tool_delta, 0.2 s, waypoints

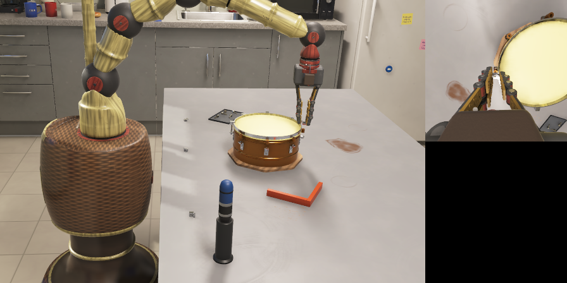R 324 544 1525, 1 100 0, -99 1 10, 16. Base. Camera 694, 1 39 92, 100 -3 0

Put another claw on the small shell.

R500500510500500498485 B500499500
